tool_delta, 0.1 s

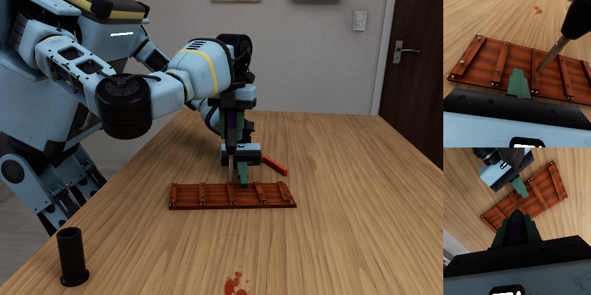R 28 271 897, 1 100 1, 95 0 -32, 30. L 64 408 912, 6 50 -86, -100 1 -7, 0. Base. Camera 431, 0 32 95, 100 -1 0

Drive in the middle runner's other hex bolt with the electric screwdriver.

R473514495500500500470 L485501505499496499501
